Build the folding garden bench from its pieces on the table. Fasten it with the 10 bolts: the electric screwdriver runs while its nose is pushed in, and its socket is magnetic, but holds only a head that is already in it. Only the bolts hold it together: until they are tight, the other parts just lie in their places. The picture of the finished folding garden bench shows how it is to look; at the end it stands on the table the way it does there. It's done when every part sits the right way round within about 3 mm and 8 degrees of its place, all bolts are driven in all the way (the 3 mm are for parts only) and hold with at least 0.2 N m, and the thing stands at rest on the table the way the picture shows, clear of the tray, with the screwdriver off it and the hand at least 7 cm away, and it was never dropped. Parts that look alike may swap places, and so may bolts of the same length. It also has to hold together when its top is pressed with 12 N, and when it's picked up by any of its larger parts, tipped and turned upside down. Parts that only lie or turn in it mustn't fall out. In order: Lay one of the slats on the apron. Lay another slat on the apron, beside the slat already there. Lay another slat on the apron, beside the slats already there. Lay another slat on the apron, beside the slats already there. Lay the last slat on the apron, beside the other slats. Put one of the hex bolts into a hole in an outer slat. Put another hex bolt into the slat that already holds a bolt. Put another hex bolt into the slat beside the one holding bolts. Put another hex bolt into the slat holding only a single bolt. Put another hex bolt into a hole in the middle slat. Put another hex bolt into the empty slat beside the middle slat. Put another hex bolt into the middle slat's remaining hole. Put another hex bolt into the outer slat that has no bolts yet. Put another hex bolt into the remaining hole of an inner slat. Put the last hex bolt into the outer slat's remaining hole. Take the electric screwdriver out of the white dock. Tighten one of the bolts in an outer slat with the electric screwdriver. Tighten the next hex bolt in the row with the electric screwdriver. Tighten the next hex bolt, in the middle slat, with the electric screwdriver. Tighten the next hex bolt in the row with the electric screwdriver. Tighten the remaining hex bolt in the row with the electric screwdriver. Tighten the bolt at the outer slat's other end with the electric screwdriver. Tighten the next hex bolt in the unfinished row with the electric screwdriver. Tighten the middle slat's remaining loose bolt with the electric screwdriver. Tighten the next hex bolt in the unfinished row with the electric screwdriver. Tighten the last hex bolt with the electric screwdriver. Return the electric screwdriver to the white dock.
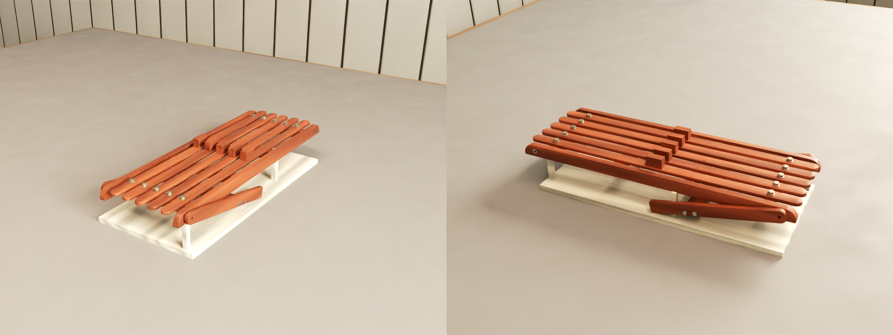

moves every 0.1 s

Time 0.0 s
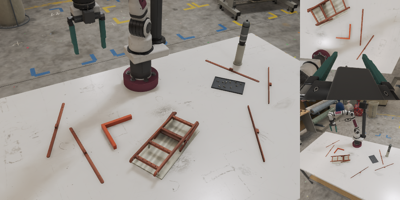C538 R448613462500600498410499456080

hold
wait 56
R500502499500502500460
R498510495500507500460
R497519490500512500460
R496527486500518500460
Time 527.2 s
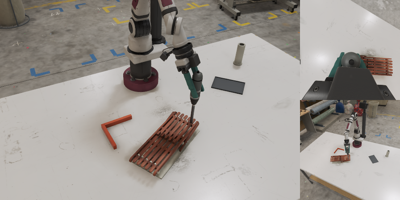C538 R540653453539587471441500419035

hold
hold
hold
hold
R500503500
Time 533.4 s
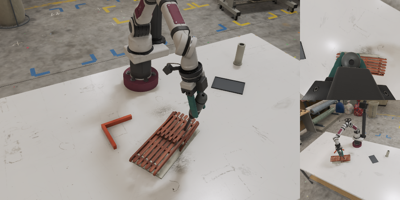C538 R535653428528596498440516421035

R467493471490500496500
R466492470490500496500
R467492471490500496500
R468492473490500496500
R470492475491501497500
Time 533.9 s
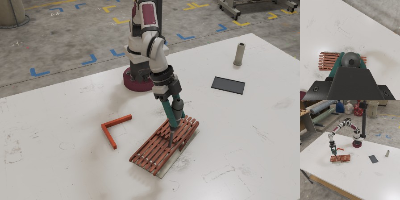C538 R517649413535592481442506419035

R474493479493501497500
R479494482494500497500
R484495486495500498500
R488497490496500499500
R494498495
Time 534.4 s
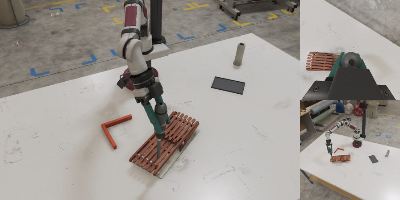C538 R506647404539588472442500419035

hold
R500499500
hold
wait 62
R498500499
R497502498
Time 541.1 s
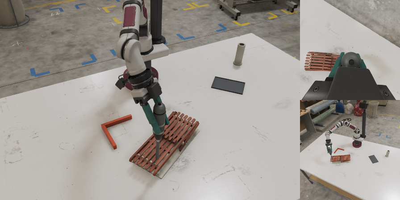C538 R505647404539587471441499419035

R497503497
R498503497499500500500
R498503498
R498504499
R499504500
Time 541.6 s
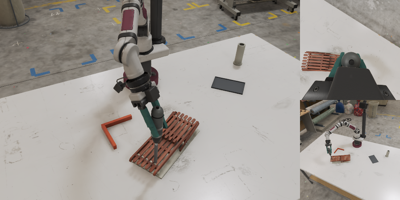C538 R504649403539587470441499419035

R500504500
R500503500
R500503500
hold
R500501500
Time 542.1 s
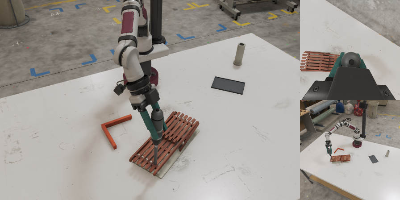C538 R504651403539587471441499419035

R500502500
R500503500
R500503500
R500503500
R500503500
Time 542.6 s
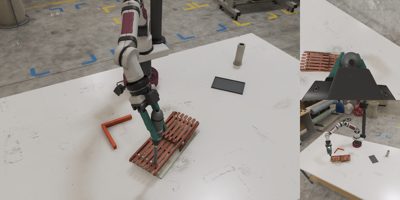C538 R504652403539587471441499419035

R501503500
R501504500
R501504500
hold
hold
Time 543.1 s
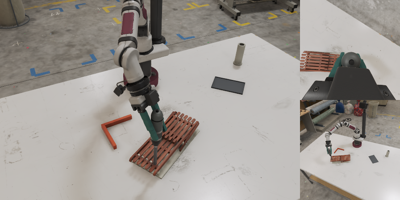C538 R504652403538587471441499419035

R501504500
hold
hold
hold
R502504500
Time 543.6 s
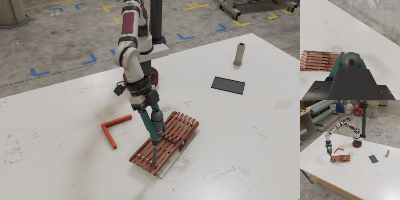C538 R504652403538588471441499419035

hold
hold
R500505501
hold
R500499498499500499500
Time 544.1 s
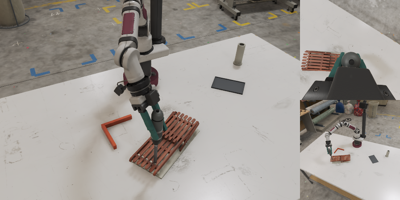C538 R504652403540587472441501419035

R499499498
hold
R500502500
hold
hold
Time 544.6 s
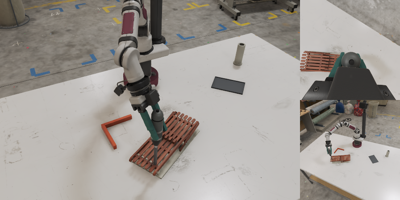C538 R504652403539587471441499419035

hold
R500500500500500500500
R500497500
R500493500
R501489500
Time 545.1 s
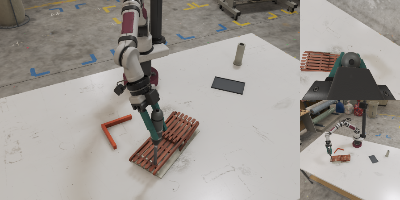C538 R504651403539587471441499419035

R502488501
R504491502
R505494503
R504495503
R503496502
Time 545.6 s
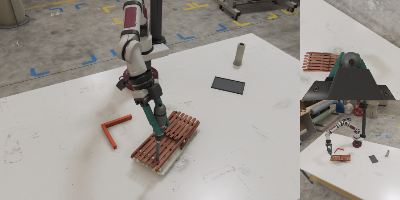C538 R506647404539587470441498419035

hold
hold
hold
hold
hold
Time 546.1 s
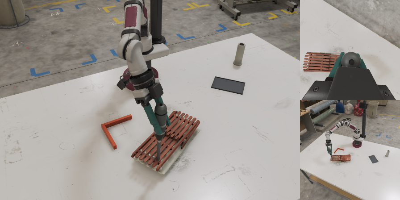C538 R507647404539587470441499419035

hold
hold
hold
hold
hold
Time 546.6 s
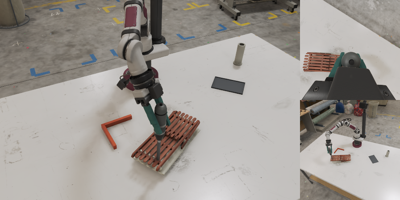C538 R507647404539587470441499419035

hold
hold
hold
hold
hold
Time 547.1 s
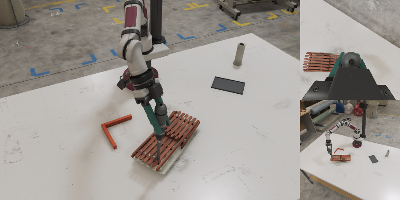C538 R507647404539587470441499419035

hold
hold
hold
hold
hold
